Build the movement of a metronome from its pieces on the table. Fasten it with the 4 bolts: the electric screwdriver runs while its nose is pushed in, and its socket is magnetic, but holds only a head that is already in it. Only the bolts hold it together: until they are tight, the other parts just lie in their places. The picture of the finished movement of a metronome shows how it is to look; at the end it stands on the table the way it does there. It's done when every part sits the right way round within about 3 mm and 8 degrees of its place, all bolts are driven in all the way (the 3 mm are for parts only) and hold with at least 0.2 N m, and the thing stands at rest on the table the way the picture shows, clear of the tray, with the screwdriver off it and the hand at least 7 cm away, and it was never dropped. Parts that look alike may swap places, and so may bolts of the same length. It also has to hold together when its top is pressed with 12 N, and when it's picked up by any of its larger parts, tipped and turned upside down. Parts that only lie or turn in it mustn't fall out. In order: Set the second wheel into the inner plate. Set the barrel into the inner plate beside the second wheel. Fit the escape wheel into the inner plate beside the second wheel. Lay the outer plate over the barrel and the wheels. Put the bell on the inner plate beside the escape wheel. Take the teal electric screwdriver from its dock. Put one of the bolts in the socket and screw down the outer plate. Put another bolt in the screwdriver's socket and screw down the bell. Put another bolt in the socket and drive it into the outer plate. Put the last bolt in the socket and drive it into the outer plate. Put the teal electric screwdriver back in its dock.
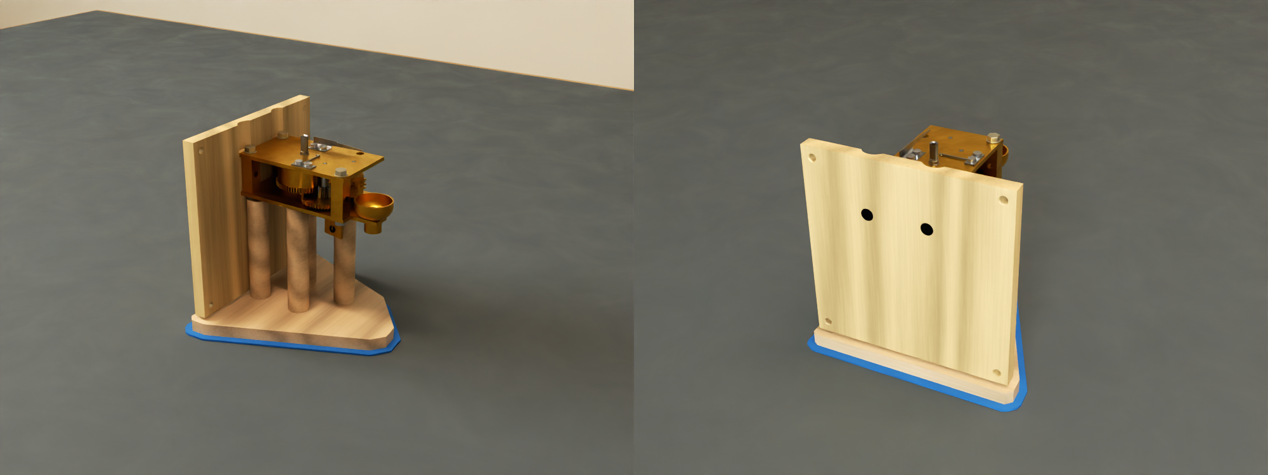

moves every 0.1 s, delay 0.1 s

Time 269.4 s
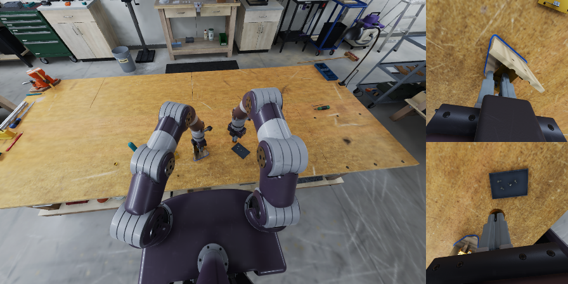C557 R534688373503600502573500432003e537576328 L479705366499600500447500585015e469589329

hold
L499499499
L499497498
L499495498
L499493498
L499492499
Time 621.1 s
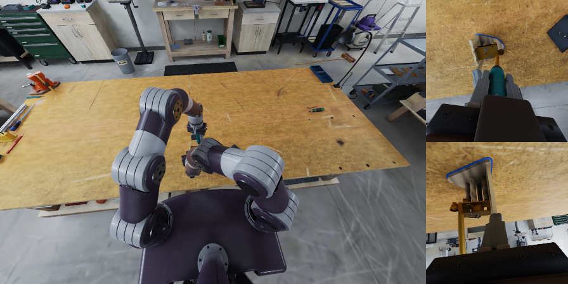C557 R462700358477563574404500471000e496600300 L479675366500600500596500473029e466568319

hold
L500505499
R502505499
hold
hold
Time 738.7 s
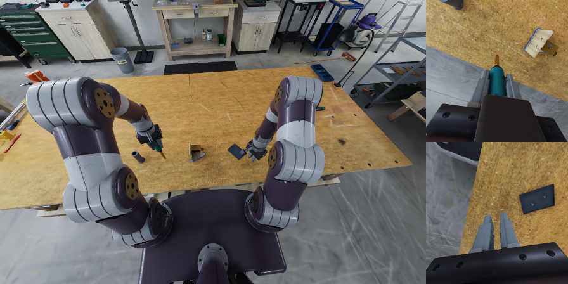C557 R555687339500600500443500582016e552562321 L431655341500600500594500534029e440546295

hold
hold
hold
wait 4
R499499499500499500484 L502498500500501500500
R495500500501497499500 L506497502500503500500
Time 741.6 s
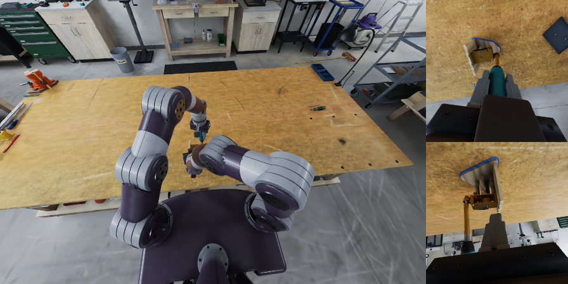C557 R467690353480566572403499474000e504588293 L483672367500600500596500471029e469567318

R492511507502498500500
R498509506 L501498499
R500505504
hold
hold
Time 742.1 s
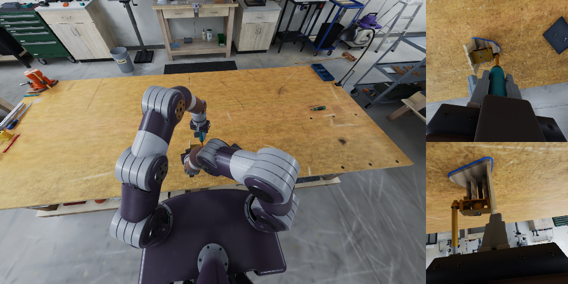C557 R463694357478564573404500471000e501595295 L483672367500600500596500471029e468567318

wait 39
L500498499
L499498499
hold
L499498499
hold
L500499500
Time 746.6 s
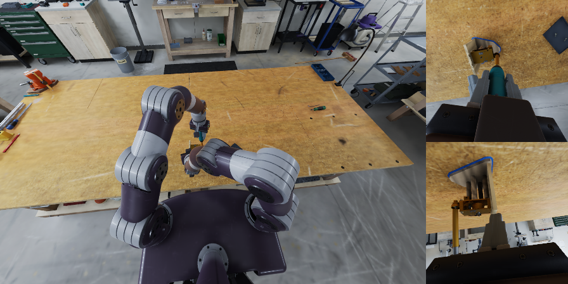C557 R463694357478564573404500471000e501595295 L483672367500600500596500471029e468567318

hold
L500500499
L500500498
L500501498
hold
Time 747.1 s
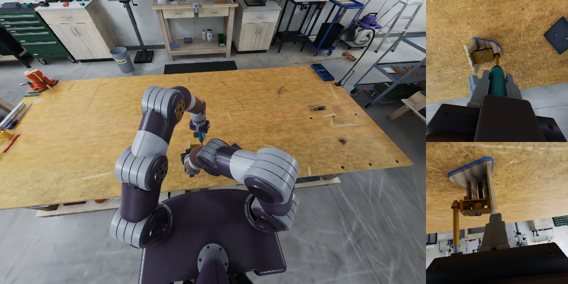C557 R463694357478564573404500471000e501595295 L483672367500600500596500471029e468567318

L500500499
L500500499
L500501499
L500501499
hold
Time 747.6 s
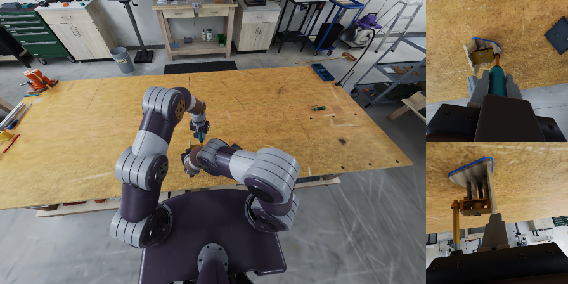C557 R463694357478564573404500471000e501595295 L483674367500600500596500471029e468568319

L501500499
hold
L500498499
hold
hold
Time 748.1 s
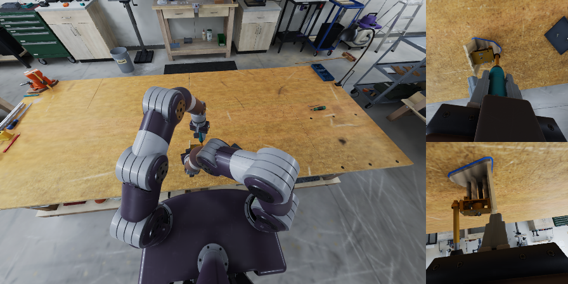C557 R463694357478564573404500471000e501595295 L483674367500600500596500471029e468568319

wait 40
L501499499
hold
hold
L500499499
L500500499
L500500499499500500500
hold
hold
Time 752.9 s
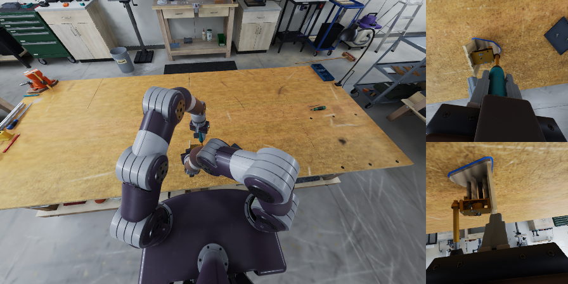C557 R463694357478564573404500471000e501595295 L483674368500600500596500471029e468568319

L500500498500500499500
L500500498501500500500
hold
L500499499500500501500
L500499499499500501500
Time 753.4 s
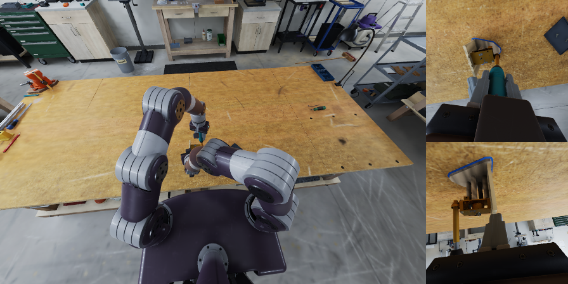C557 R463694357478564573404500471000e501595296 L483674367500600501596500471029e468568319

hold
L500499498499500500500
L500499498
L501499499500500499500
L501499499501500500500
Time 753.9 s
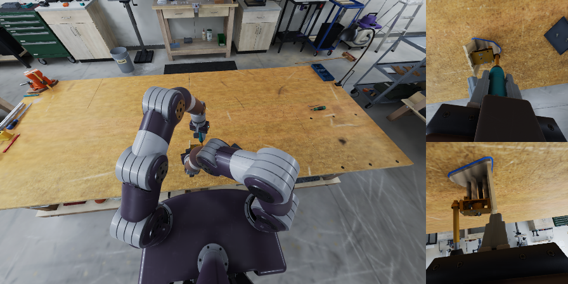C557 R463694357478564573404500471000e501595295 L483674367500600500596500471029e468568319

hold
L500499499500500501500
L500499499499500501500
L500499499498500501500
L500499498498500500500
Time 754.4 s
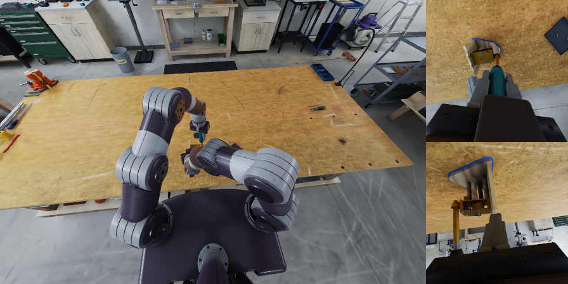C557 R463694357478564573404500471000e501595295 L483674367500600500596500471029e468568319

L500500498500500499500
L500500498501500498500
hold
L501499499
hold
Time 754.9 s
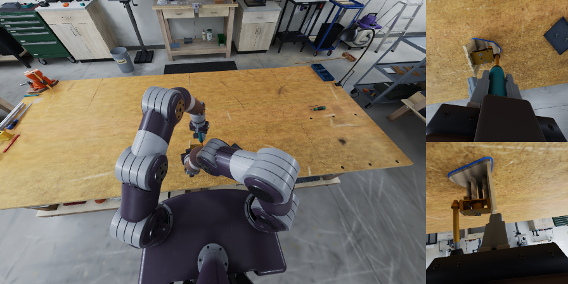C557 R463694357478564573404500471000e501595296 L483674367501600501596499471029e468568319

hold
hold
hold
hold
hold
Le499505498
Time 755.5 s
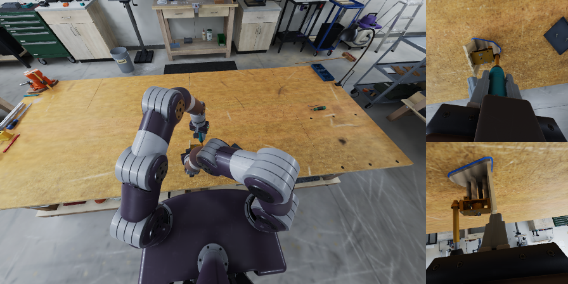C557 R463694357478564573404500471000e501595295 L483674367501600500596499471029e468568319

hold
R501500499 L501500499
R500501500 L501502499500500500500
R500505499 L501502499499500501500
R500505499 L501503499
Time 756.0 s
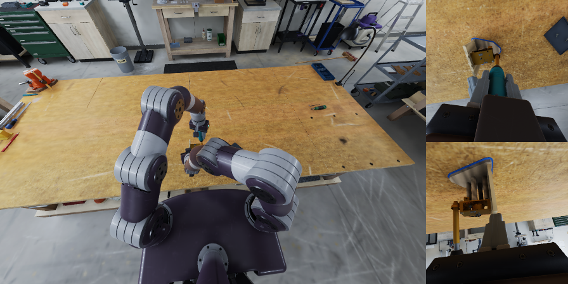C557 R463693357478564573404500471000e501594295 L483672368500600500596500471029e468567319

R501505499
R501506499 L500503498
hold
L500504499
hold
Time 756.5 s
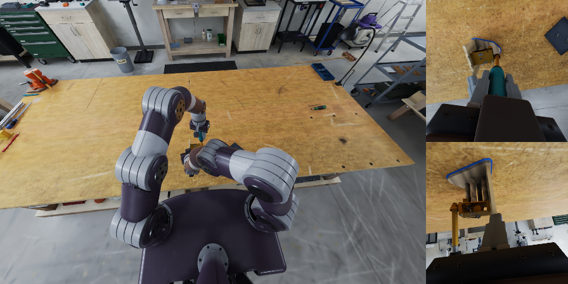C557 R462694358478563574404500471000e501596296 L483672368500600500596500471029e468568320

R502505499 L500504499
hold
hold
hold
L500504499
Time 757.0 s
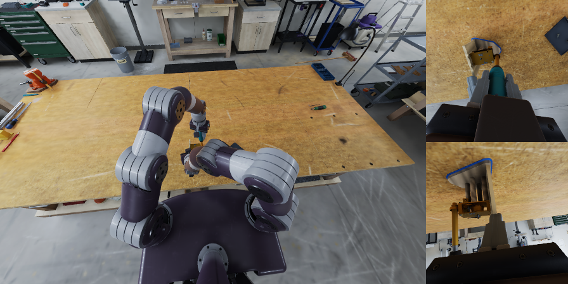C557 R462694358478563574404500471000e501596296 L483673368500600500596500471029e468568320

hold
hold
hold
R502506499 L500504498
hold
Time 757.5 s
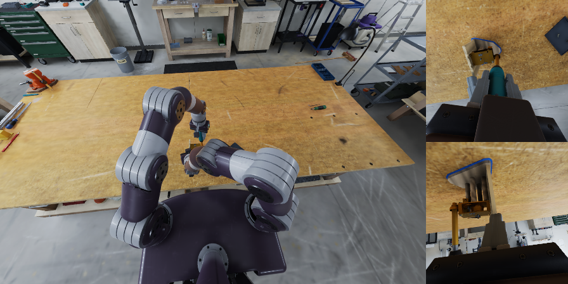C557 R462694358478563574404500471000e501596296 L483673368500600500596500471029e468568320

L500504499
R502505498
hold
L500504499
hold
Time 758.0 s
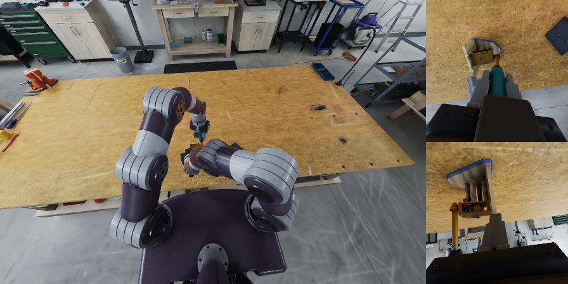C557 R462694357478563574404500471000e501596296 L483673368500600500596500471029e468568320

R502506499 L500504498
hold
hold
R503505499 L500504499
hold
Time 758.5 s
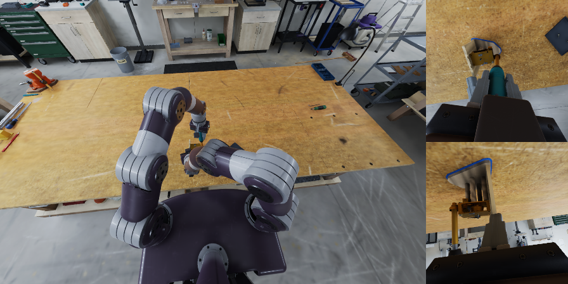C557 R462694358478563574404500471000e501596296 L483673368500600500596500471029e468568320

L499505499
hold
hold
L500504499
hold
hold
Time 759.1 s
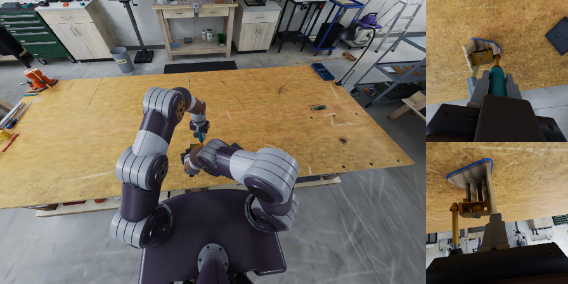C557 R462694358478563574404500471000e501596296 L483674368500600500596500471030e468569320

Re519516487 Le499506498
hold
L500501498
R502506499 L500498499
L500495499
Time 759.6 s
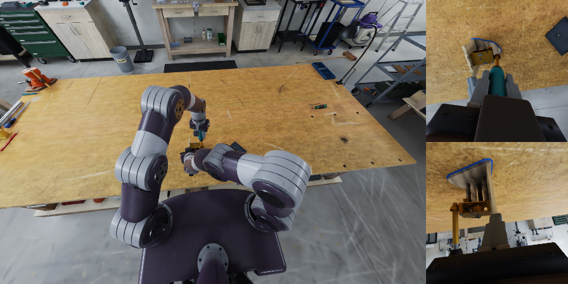C557 R462691358478563574404500471000e506597293 L483671368499600500596501471030e468567319

L500491498
L501485498
L502481498
R502503497 L503481499
R502499498 L503481500
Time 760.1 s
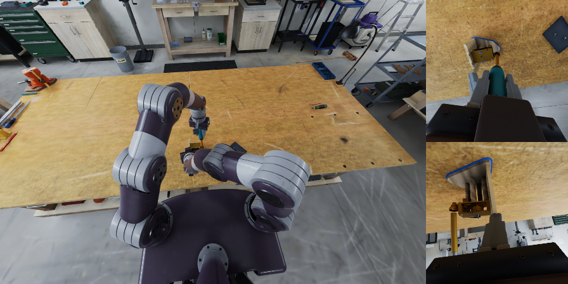C557 R462691358478563574404500471000e506597292 L483666367500600500596500471030e467564317

R502492497e498488501 L503484501
R502485495 L503488500e500495497
R501487494e498485500 L502493499
R502496496 Le499503497
hold
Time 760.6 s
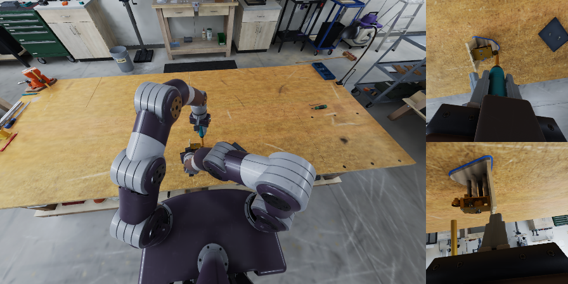C557 R463689355478564573404500471000e506593291 L484661367500600499596500471030e468562314

hold
hold
hold
hold
hold
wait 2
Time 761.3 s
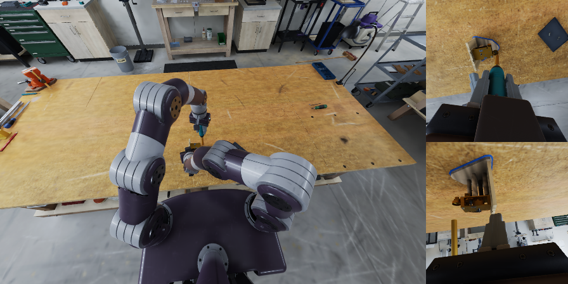C557 R463688356478564573404500471000e506592291 L484660367500600499596500471030e467561314

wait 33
R500496499e498496502 L500495499
R500489499 L500488498
R500481499e499481501 L501480499e500482500
R501476498e499476501 L501475498e500476501
R500472499e499473501 L501472499e500473501
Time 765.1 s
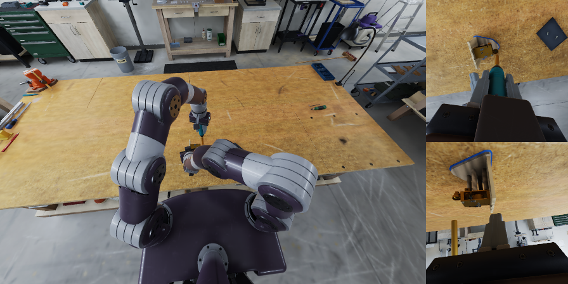C557 R463686355478564573404500471000e506592291 L485658367500600500596500471030e467561314

R501477499 L500476499e500477501
R500481499 L500481499
L500490499
hold
hold
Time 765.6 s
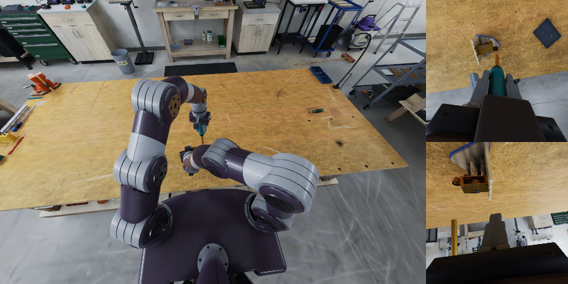C557 R463685355478564573404500471000e506589291 L484657367500600499596500471030e467559314

hold
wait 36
R501497498
R502495497
R505494493499502501500e500490499
R511494489496505503514 Le500500500
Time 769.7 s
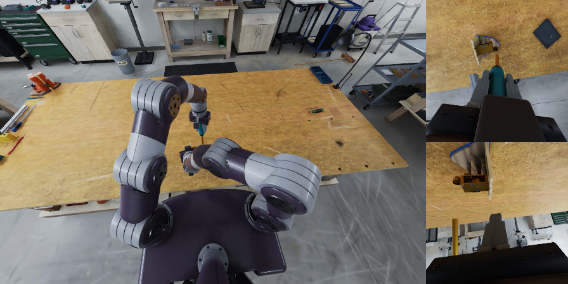C557 R464684355478564573404500472000e506588291 L484657367500600499596500471030e467559313

R519496485491510506510e507483497
R529501482486516508500 Le499504498
R537502482483524511500
R544509481480530512500e514483503
R546508486479535513500 Le500498500
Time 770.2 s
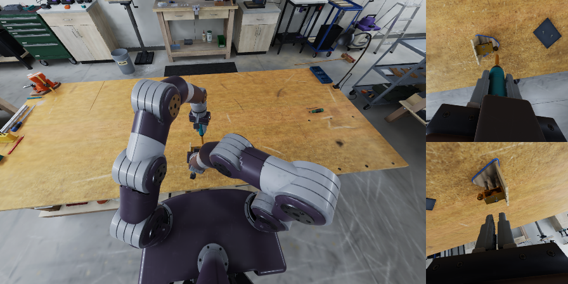C557 R477684347487576563402483501010e511581289 L484657367500600500596500471030e467559314

R549511492478540512500
R548514499479542511500e510493523
R546513505481545510500e508495530
R546514507482547508500 Le500500500
R546514509483548507500
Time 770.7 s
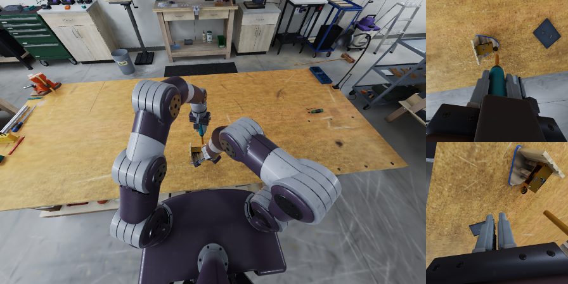C557 R501692345505594534435477573010e517576298 L484658368500600499596500471030e467561314

R544516510483548506500
R541516511484548504500
R536520513484547502500
R531524515484546501500
R526527519486544501500
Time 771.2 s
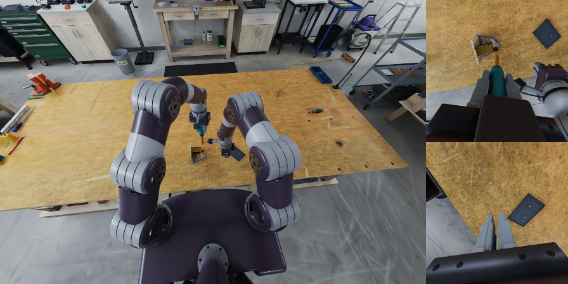C557 R522700351510599497515502599010e523577325 L484658367500600500596500471030e467560313

R523531521490543499500
R521533523497541498500
R519534525505541497500
R518532525511538497500
R517530524514534498500
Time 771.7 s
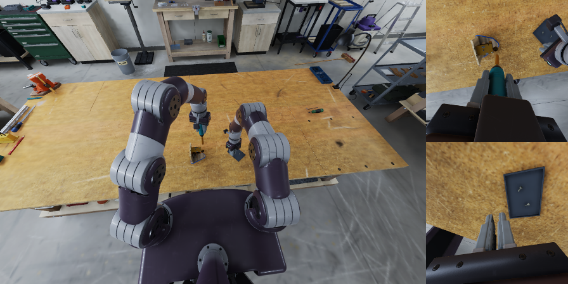C557 R534718363502599483579509561010e535598338 L484658367500600499596500471030e467560313

R514526519513525499500
R510522514511517499500
R505515509507510499500
R501509504
R500503502
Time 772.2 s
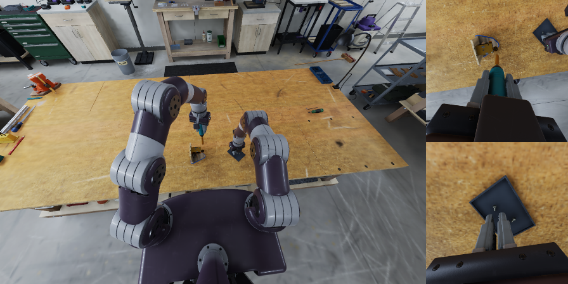C557 R540730371500600499595501531010e541609340 L484658367500600499596500471030e467560313

hold
hold
R499499499
hold
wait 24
R498501500501502500500
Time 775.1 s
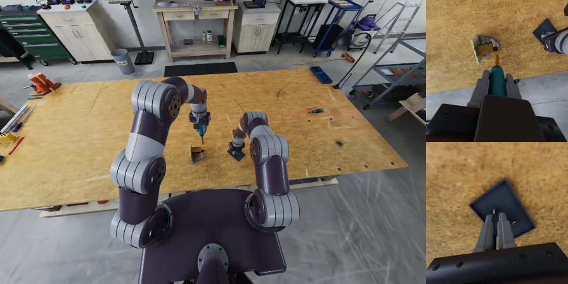C557 R540730371500600500595500531010e540611340 L484658367500600499596500471030e467560313

R497503500501503500500
R498504500
R499503500
R500502499
R500501498
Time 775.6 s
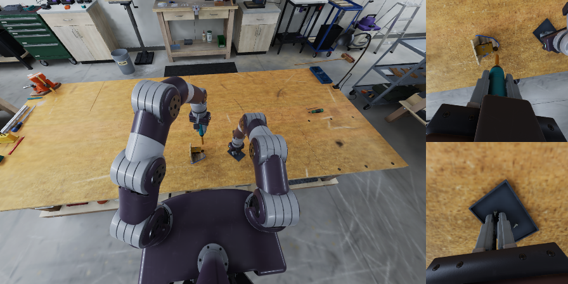C557 R539732372500600500596500529010e540612340 L484658367500600499596500471030e467560313

R500501498
R500501499
R499501500
R499501500
R500499499
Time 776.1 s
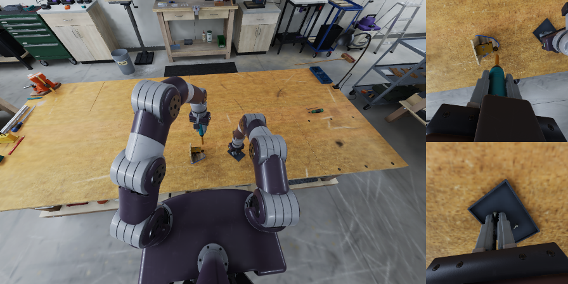C557 R539733372500600500596500529010e540613340 L484657367500600499596500471030e467560313

R499499499
hold
hold
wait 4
R500499500500500500497
hold
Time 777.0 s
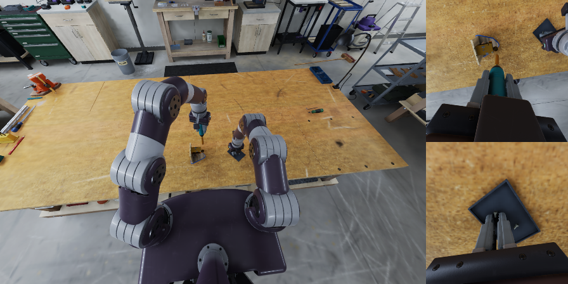C557 R539733372500600500596500529010e540613340 L484658367500600499596500471030e467560313

hold
R499499499500500500497
hold
hold
R500498499
R500496499
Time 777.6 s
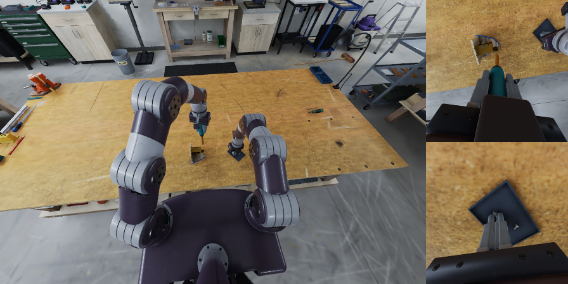C557 R539733372500600500596500529002e540614340 L484658367500600499596500471030e467560313

R500494499501500500504
R500491498
R500488497
R499486499
R498489498
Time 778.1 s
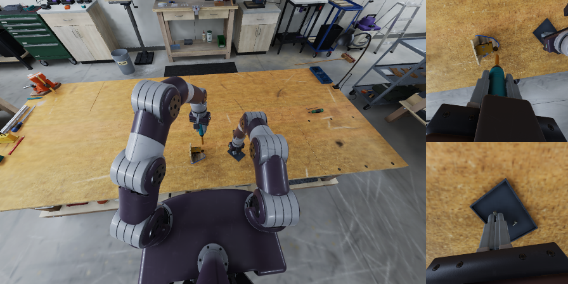C557 R539730371500600501596500529002e540610340 L484658367500600499596500471030e467560313

R498493499
hold
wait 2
R500499499
hold
hold
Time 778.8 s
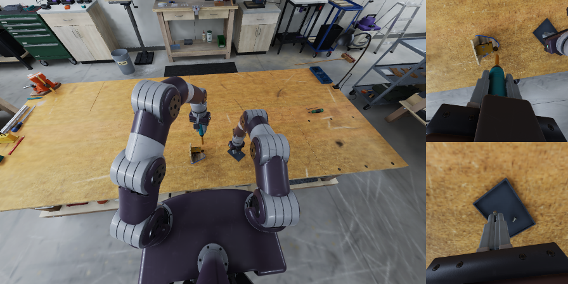C557 R539727371500600501596500529002e540607339 L484658367500600499596500471030e467560313

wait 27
R499498499500499500490 L500500498500499499500
R498497499501497501500 L500503498500498497500
R493496498504492504500 L499508497501496493500
R487495496507485508500 L499513495501494489500
R483494494510480510500 L499517494500491487500
R482493493513477511500 L499519494500490485500
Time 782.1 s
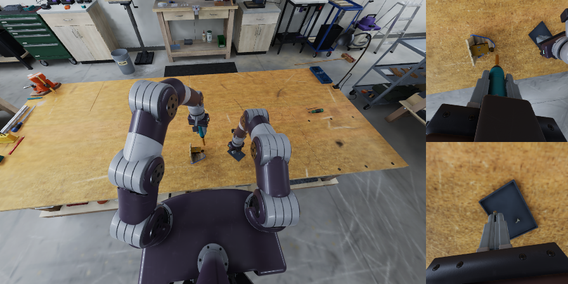C557 R536726371494600505592503540002e540605338 L485661366509600500597491476029e465560314

R480492493515474512500 L499520495500490484500
R476492492518471513500 L499523493499489482500
R473491492521469514500 L500525491498488480500
R472491492523469514500e508519464 L499525491497488480500
R474491492524470513500e508515479 L499524493497488481500e480525514
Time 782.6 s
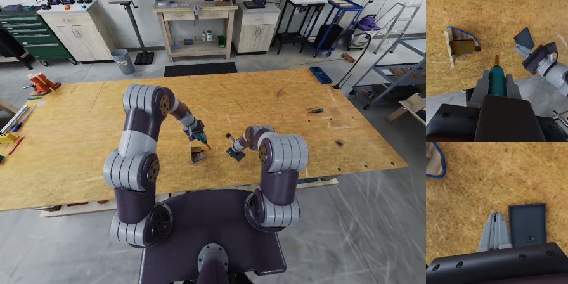C557 R525723367468592523562502579002e543610318 L485673364538593502593462495029e457566319

R477492493522474511500 L501523496497490483500
R480491495520478509500 L504521498498493487500
R485495495515485507500e504508502 L506519497499496491500
R491496496509491505500 L507513497500497495500
R495497497504495503500 L506507498
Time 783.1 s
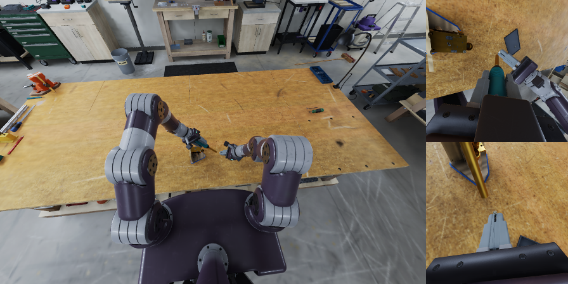C557 R514718364442574533526478594002e546615312 L487684362560580505579440511029e451577325

R498498498502498501500 L504504498
L502501499
hold
hold
hold
R500498499
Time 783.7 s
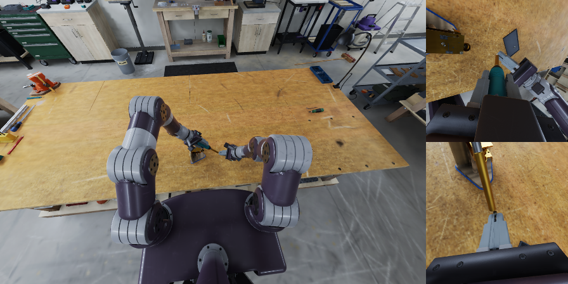C557 R513718364438571534522475594002e546615312 L489687361561579506578439512029e451580326

hold
hold
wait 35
L501499500
L502499501
L503500501
